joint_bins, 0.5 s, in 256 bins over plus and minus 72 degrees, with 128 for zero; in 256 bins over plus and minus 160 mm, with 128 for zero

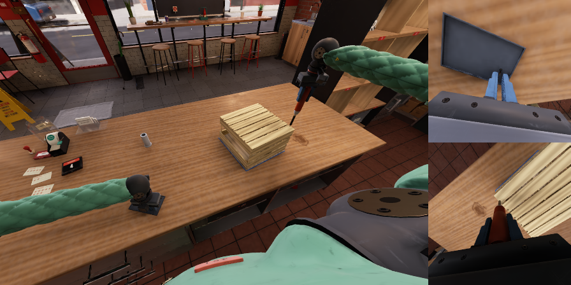R joints 38 89 -34 106 -89 94 -144, 608 -684 1124, -1 1 -100, 34 94 0, 30. L joints 65 47 -103 127 56 -76 -119, 497 135 785, -1 1 -100, -42 -91 0, 10. Torso joints 761. Base. Head -21 46. Camera 136 -34 1521, 64 -25 -72, -36 -93 0

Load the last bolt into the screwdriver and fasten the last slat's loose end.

129 127 129 129 128 131 129 50 127 128 128 127 127 129 128 23 128 128 128 128 128 128
